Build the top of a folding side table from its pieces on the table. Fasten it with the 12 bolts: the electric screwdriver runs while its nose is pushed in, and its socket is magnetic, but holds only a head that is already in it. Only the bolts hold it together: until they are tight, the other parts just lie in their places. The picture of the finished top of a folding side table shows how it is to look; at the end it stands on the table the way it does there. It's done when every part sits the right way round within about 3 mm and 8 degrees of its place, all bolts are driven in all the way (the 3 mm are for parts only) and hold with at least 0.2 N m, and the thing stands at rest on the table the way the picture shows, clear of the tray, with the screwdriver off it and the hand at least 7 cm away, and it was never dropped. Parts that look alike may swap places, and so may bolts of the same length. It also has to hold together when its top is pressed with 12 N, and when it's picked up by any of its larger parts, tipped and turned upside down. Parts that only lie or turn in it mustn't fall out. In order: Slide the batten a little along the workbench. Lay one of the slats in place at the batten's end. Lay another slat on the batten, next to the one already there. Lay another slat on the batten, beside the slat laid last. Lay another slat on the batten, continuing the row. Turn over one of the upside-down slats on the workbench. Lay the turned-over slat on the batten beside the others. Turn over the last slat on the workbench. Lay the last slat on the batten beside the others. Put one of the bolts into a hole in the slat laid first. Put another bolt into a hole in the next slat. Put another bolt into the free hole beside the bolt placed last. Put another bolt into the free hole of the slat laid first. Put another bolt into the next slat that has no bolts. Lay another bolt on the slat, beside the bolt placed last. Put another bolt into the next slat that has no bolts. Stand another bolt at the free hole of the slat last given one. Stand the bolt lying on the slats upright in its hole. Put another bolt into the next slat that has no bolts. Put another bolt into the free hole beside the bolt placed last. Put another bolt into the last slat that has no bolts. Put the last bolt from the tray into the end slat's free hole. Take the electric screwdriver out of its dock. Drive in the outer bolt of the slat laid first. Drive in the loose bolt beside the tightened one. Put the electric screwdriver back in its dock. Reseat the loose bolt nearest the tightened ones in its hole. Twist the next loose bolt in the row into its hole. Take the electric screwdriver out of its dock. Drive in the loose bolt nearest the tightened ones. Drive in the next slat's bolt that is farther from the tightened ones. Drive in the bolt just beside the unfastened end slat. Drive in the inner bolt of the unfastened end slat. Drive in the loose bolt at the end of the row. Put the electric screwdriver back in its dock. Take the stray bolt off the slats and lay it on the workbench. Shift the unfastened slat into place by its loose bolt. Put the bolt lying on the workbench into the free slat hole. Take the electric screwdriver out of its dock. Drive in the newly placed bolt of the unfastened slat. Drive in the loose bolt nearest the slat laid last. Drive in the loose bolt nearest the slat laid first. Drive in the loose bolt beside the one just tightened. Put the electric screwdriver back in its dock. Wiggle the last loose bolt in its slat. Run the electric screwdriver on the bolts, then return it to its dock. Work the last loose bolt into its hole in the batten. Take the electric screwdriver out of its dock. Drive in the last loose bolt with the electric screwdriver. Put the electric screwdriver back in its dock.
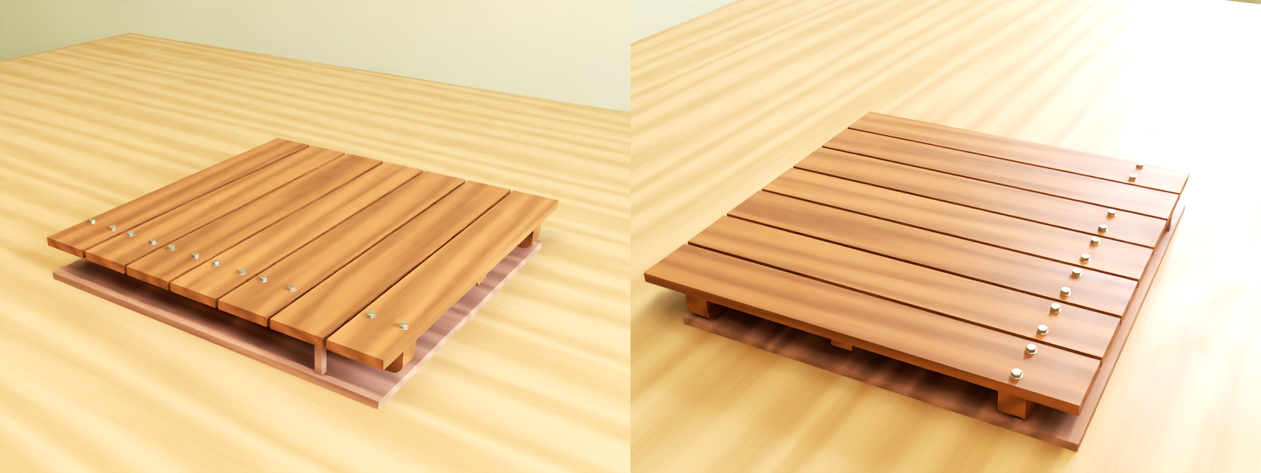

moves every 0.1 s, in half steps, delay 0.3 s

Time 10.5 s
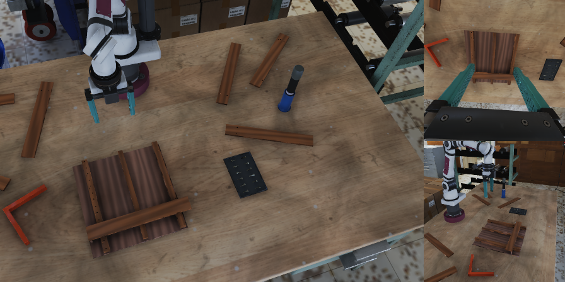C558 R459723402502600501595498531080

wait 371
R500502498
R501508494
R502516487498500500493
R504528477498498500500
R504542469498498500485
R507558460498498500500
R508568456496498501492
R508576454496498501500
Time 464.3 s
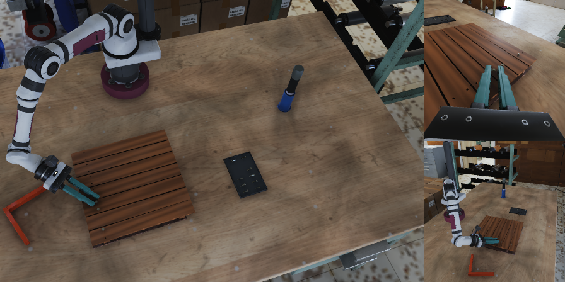C558 R442788371583537459456500410012

hold
hold
hold
hold
hold
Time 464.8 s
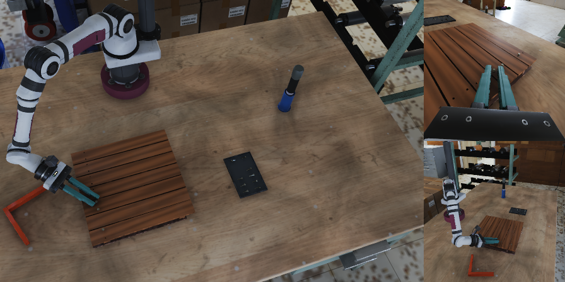C558 R442788371583537459456500410012

hold
hold
hold
hold
hold
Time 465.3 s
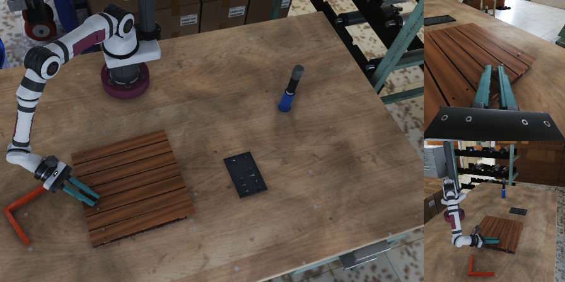C558 R442788371583537459456500410012

hold
hold
hold
hold
hold
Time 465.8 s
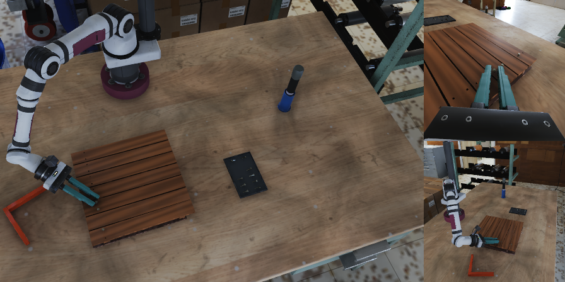C558 R442788371583537459456500410012

hold
hold
hold
hold
hold
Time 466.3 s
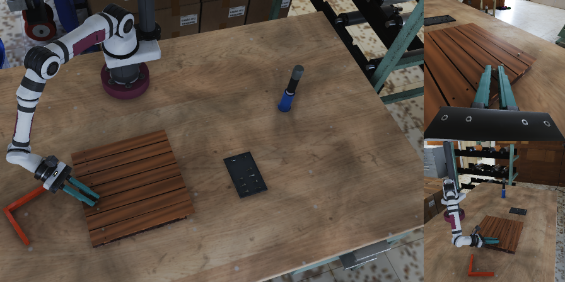C558 R442788371583537459456500410012

hold
hold
hold
hold
hold
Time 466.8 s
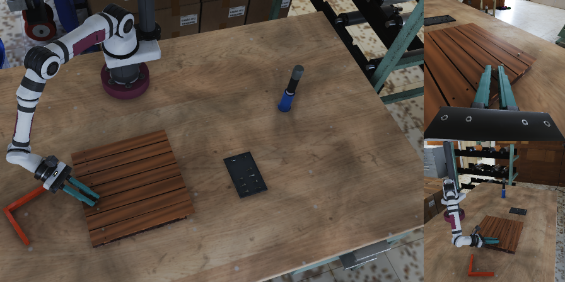C558 R442788371583537459456500410012

hold
hold
hold
hold
hold
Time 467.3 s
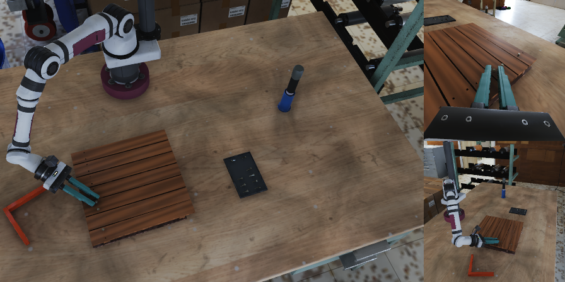C558 R442788371583537459456500410012

hold
hold
hold
hold
R500498500
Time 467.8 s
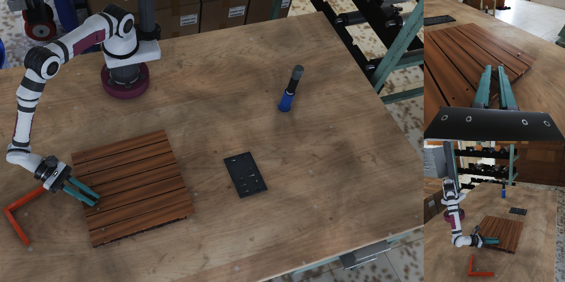C558 R442788371583537459456500410012

R500494498
R506488497
R516484497500498500500
R528480497500494502504
R544480496498490502500
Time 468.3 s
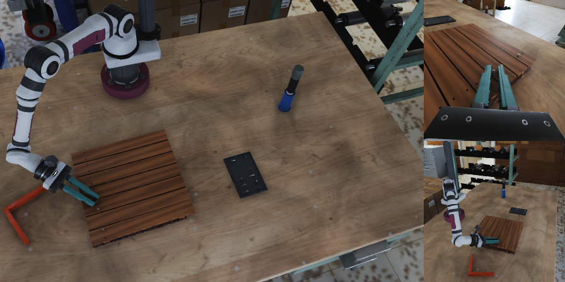C558 R442787371583537459456500410012

R566482494498486502500
R585488497499484504500
R598492501499480504500
R603496506499478504500
R605498509499478504500
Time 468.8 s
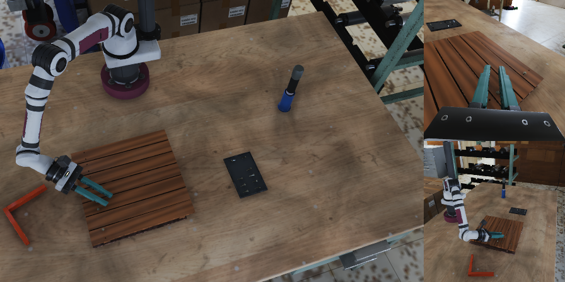C558 R457782370586540468465498406016

R604500516501480504505
R604502524501480504503
R603502528499478504500
R604504534498478502500
R603506540500480502500
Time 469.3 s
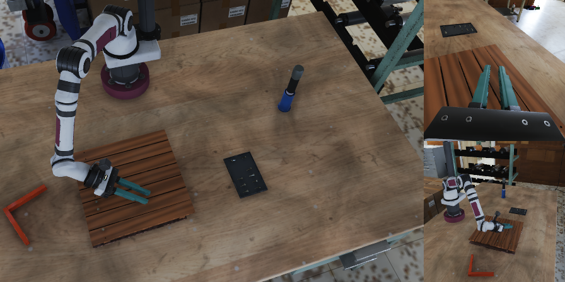C558 R486782374589544485485497401018

R598506545501480504500
R594508548501480504500
R593510554501478504503
R590512561503478504500
R585512564503480504500
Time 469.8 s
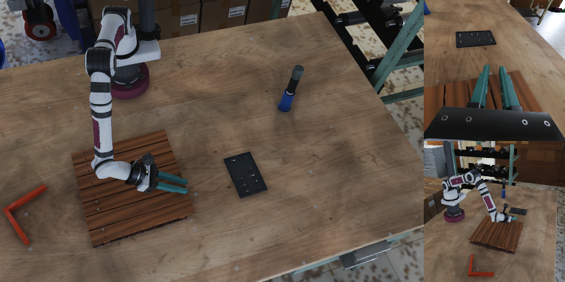C558 R513784386588547502504496400019

R582514569501480504500
R576516570501480504500
R565520566503482504500
R551522556503486504500
R536522542500488502500
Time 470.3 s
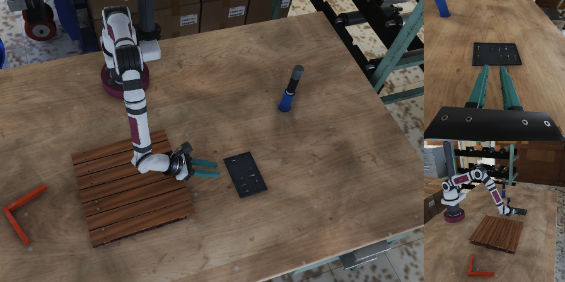C558 R535787404584551519523498403022

R523518528500492502500
R513514516
R505510507
hold
hold
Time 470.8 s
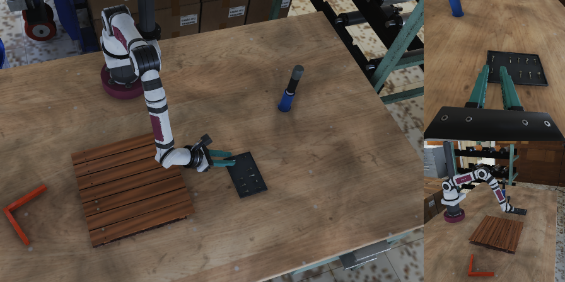C558 R544793414581553527532500405022

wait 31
R500502502500498500493
R505504503500494500500
R509508504500492500488
R509512504500490500500
R507512503500492500500
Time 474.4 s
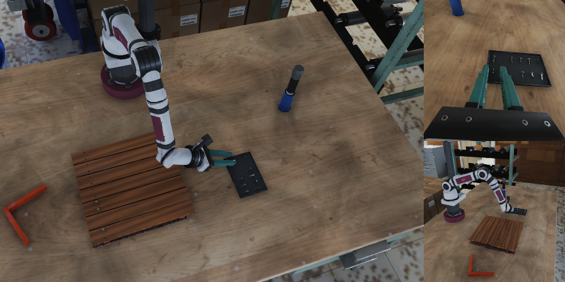C558 R545794415580553528533500406022

R502512502500496500500
R502508498500496500500
R501504496500492500500
R501504496498490500500
R501504496498488500500
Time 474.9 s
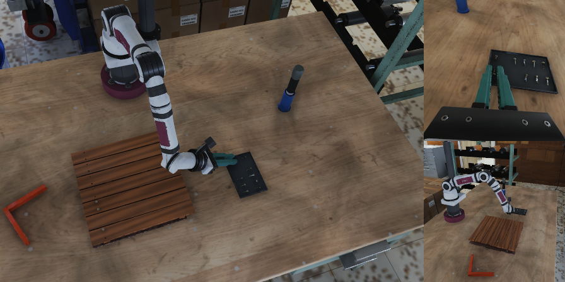C558 R546796415578553534540500408011

R501504494498484500500
R501504494498482500500
R501506494498484500500
R499506496496488501500
R499508496496492499500
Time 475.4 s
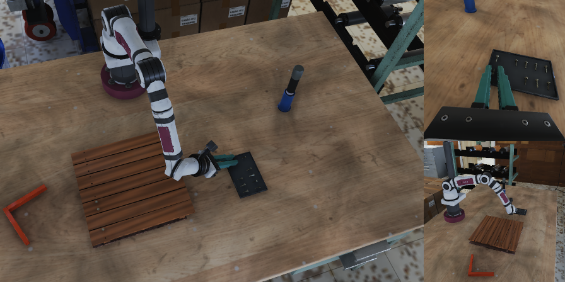C558 R547796415573552544551501414012

R502506500498496498500
hold
hold
R500506500498500502490
hold
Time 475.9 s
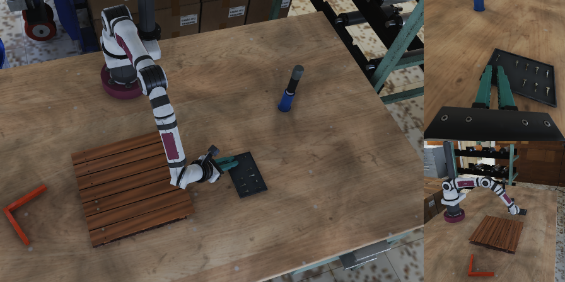C558 R547797414569552550559499419010

hold
R500506502500500500500
hold
hold
hold
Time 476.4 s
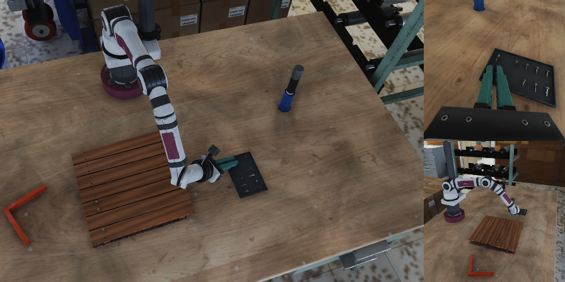C558 R547797414570552550559499419006

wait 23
R500502502
R500496500
R495486495497500505500
R487478486495498507500
R475472474490496512500
R465470462487496517500
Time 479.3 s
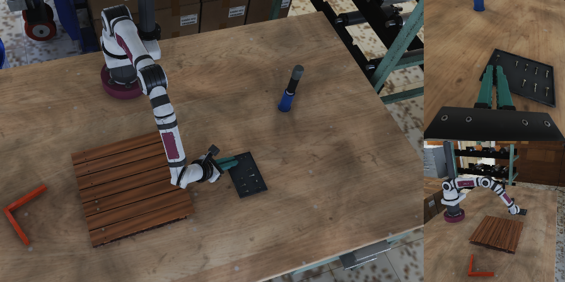C558 R546796414569554549559499419006

R450470446482496524500
R437472434477496529500
R430476425473500531500
R425478422473502533500
R419480421474504535500
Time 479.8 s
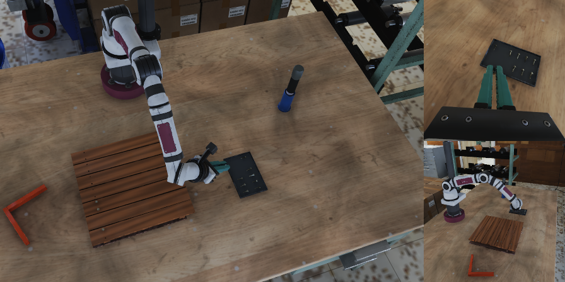C558 R535788402556571542562498421006

R415482424476508535500
R413484426476510535500
R412488427478510535500
R406490430478510535500
R402492432478512535500
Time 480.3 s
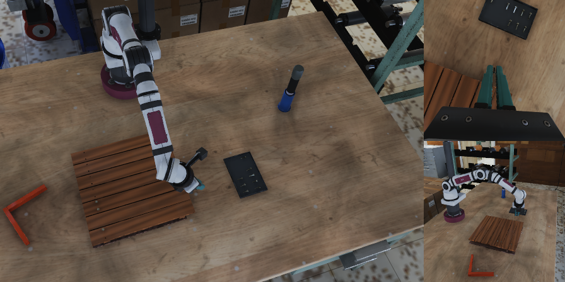C558 R513783381533592520558497419006

R401496435480514534500
R400500439480514534500
R396502442480514536500
R396502444482514536500
R397504449482516534500
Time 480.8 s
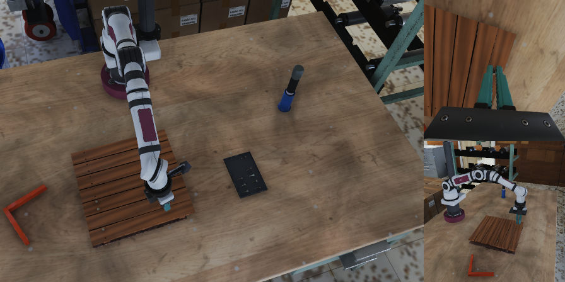C558 R487781363505600500549498413006

R398504455482514534500
R412508461483512530500
R429514468486510525500
R449520477491506518500
R467522486494504513500
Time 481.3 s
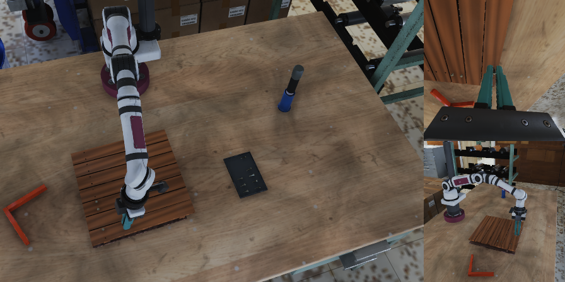C558 R460782349475596486538496408006

R482518493495502507500
R493514497
R500508498
hold
hold
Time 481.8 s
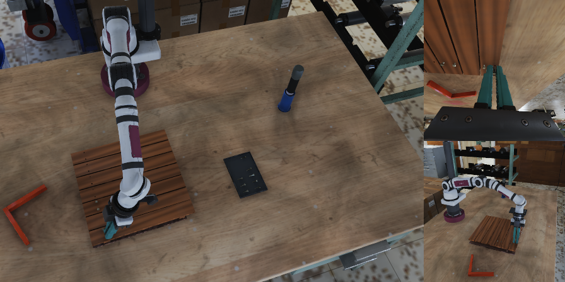C558 R452786346465592481535494407006

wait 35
R500500500502500502500
R500500498505500503500
R500502498505500503500
R500504498
hold
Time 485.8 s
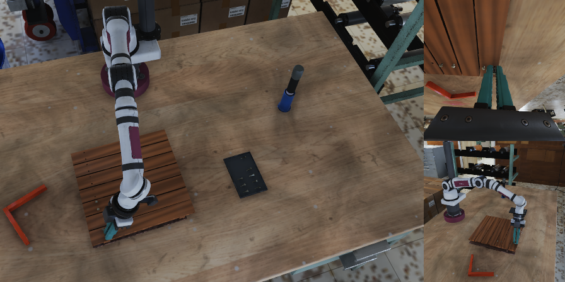C558 R452787345465592482535496407006

R500504500
R498504500
R498504500
hold
R502504498
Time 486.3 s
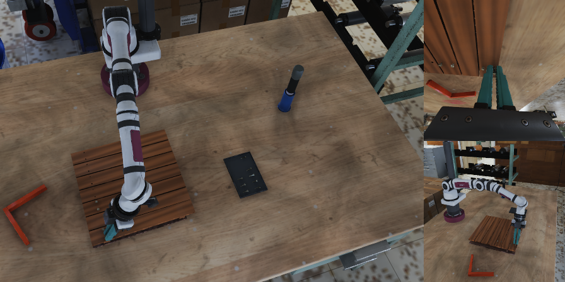C558 R452788345464592484535498407006

hold
hold
hold
hold
hold
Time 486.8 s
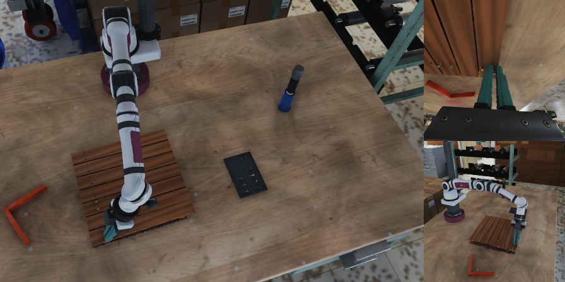C558 R452788345464592484535498406006

hold
R500504500
R500506500500500500514
R502506500500500500506
hold
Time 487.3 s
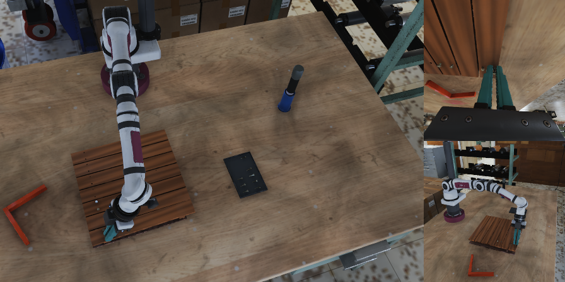C558 R452788345464592484535497406006

hold
hold
hold
hold
hold
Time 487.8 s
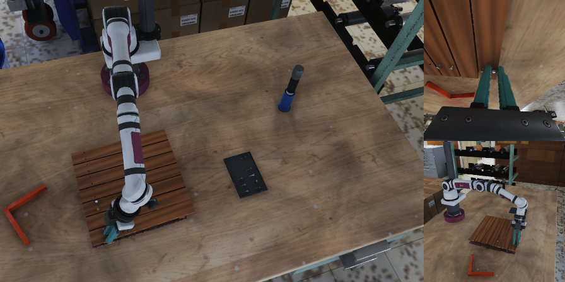C558 R452789345463592484535498406012

hold
hold
hold
hold
hold
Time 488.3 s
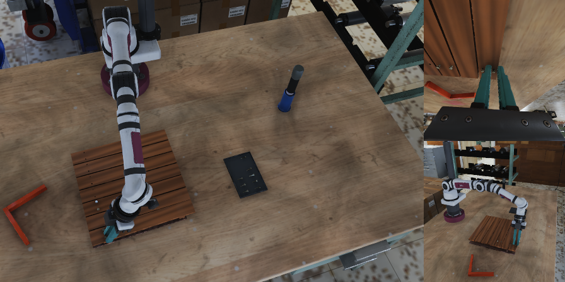C558 R452789345463592484535498406012

hold
hold
hold
hold
hold
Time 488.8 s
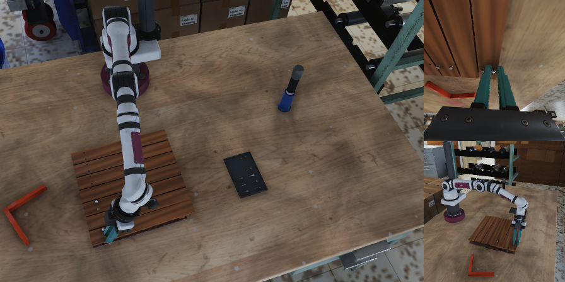C558 R452789345463592484535498406012

hold
hold
hold
hold
hold
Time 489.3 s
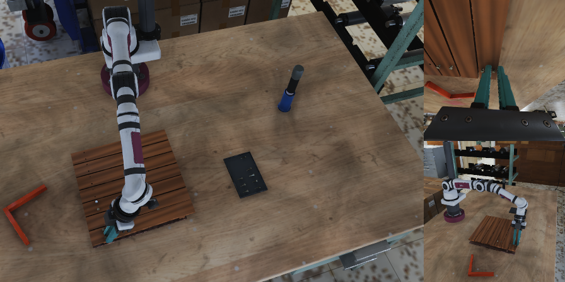C558 R452789345463592484535498406012

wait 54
R500498500
R500494500
R500490500
R508486501
R522484500500500498504
R541482501499498496500
R558482506499498496500
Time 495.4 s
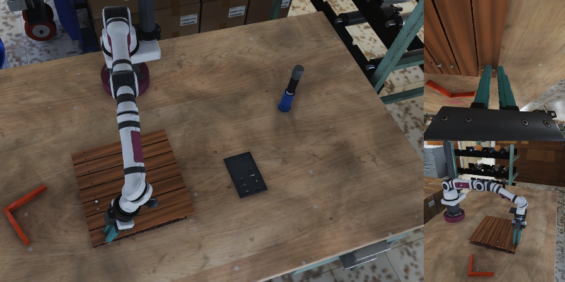C558 R453787345463592484535497406012

R579486508497498494500
R594490513497498492500
R603494518499498492500
R606498522501498492500
R607502527501496492504
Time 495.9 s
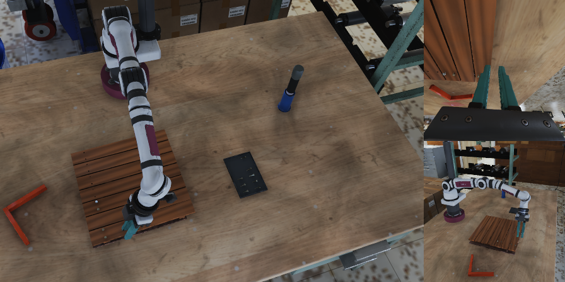C558 R471783347468593481537494407016

R605502532501496492500
R604502538501496492500
R604504544501498492500
R600506549503498491500
R597506552504496491500
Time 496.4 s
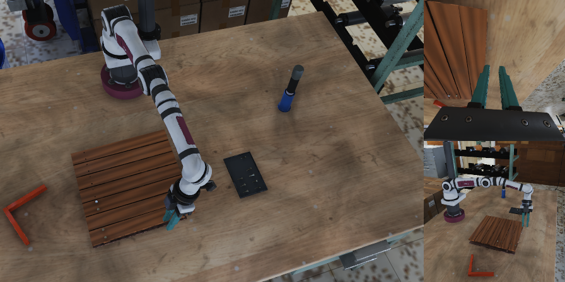C558 R500783355475595481539492408020

R594508556504496491500
R592510559505498493500
R589510563505498493505
R585510566505496493500
R584512570505496495500
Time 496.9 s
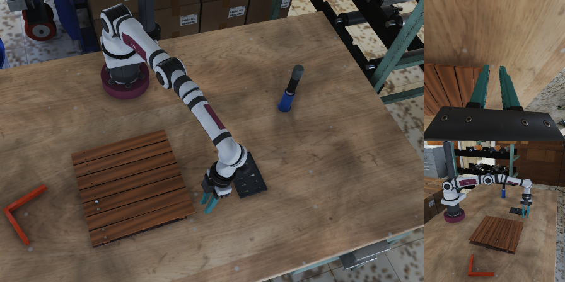C558 R526784371481597483541492409020

R581514575507498495497
R575516578508498497500
R571518579508496497500
R562520574508496497500
R551522568508498497500
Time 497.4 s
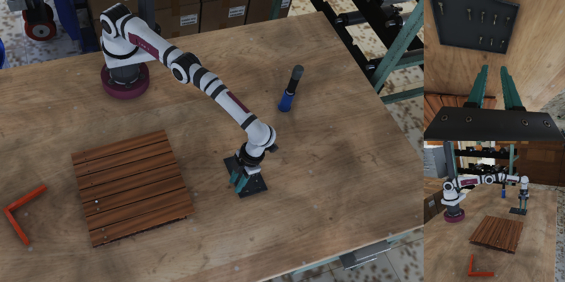C558 R548788391485598487543494410022

R538522554
R526520540504498499500
R514516524
R506512511
R503506504
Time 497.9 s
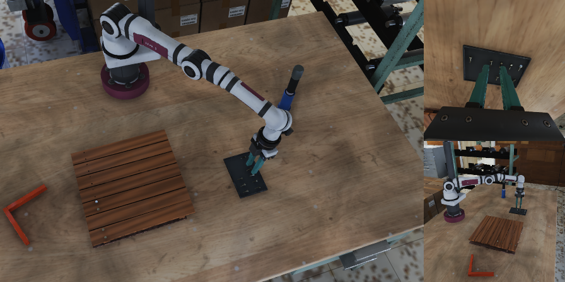C558 R560793407487599491545498411022

hold
hold
R500500500
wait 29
R500502500500500500494
R498502498500502500500
R495504497500502500491
R497508494
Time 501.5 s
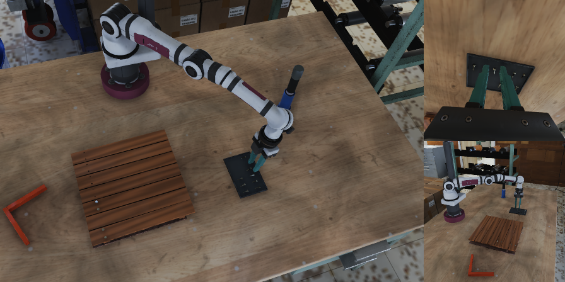C558 R561795409487599492545498411022

R497510496
R498510498
R500508500
R500506500500502500500
R500504500
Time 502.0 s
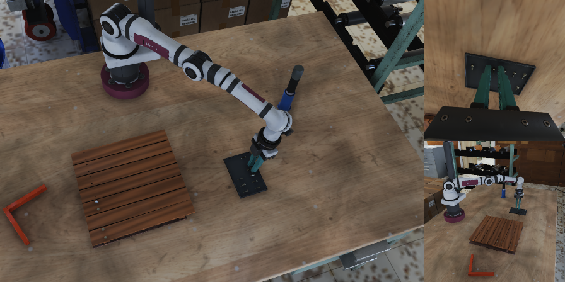C558 R560797408487599492545499410013

hold
R500502500
R500502500500500500487
hold
hold
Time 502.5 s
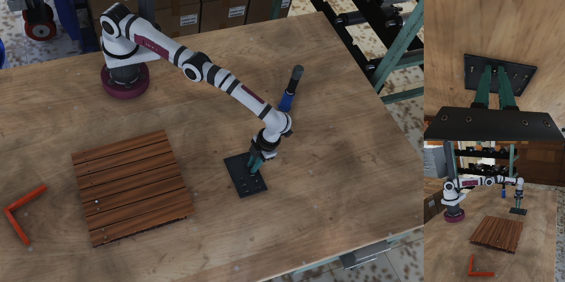C558 R560798408487599492544499410013

hold
R500502500
hold
hold
hold
hold
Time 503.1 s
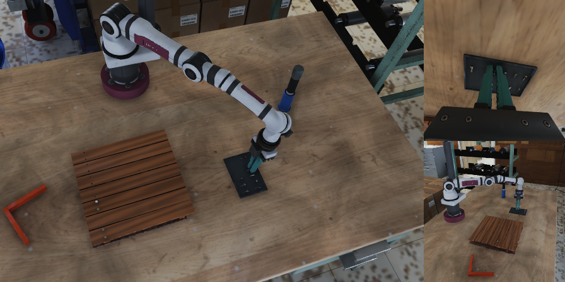C558 R560798408487599492544498410006

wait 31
R500500500
R500496500
R498490498502500500500
R491482494504500499500
R481476485506502497500
R469474475509504496500
R457472467513504496500
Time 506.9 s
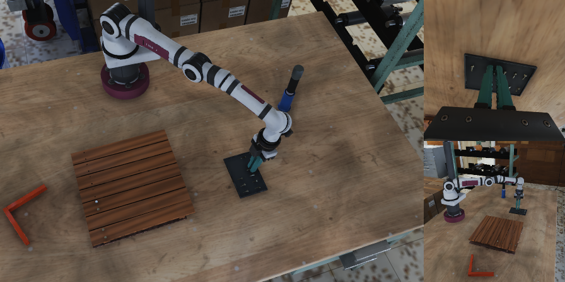C558 R559797408487599493544499410006

R442474460519504493500
R429474456520506488500
R423476455522508486500
R419476456521508484500
R417476458521508482500
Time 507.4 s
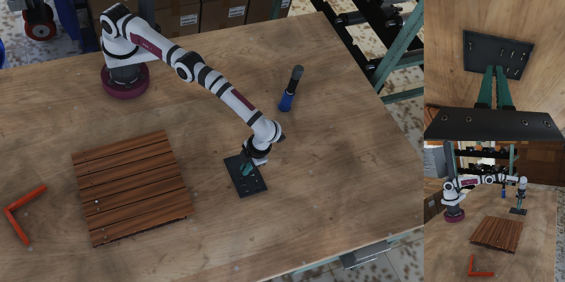C558 R548790399493600506541508409006

R418476462519508480500
R415478467516510479500
R413480469516510477500
R413482471516510475500
R412484473513510473500
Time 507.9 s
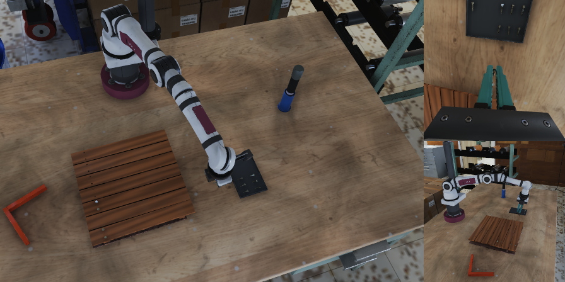C558 R527783387512596524536518409006

R411486478511512472500
R409488482510514468500
R408492484508516466500
R408494486506516466500
R407498490502518467500
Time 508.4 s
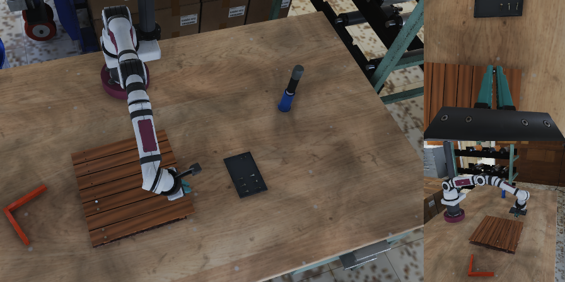C558 R503778379540586533531521407006

R407500492500520465500
R408500496498522466500
R406500499496524466500
R407504501494528467500
R407506503492530467500
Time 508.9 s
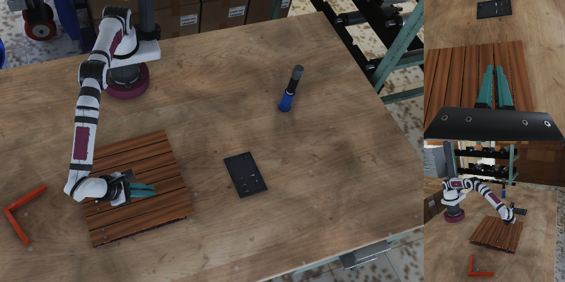C558 R478777376571566525520515403006

R409506502488530470500
R413508504487528474500
R426514505488526478500
R444518506491520483500
R462520503494514491500
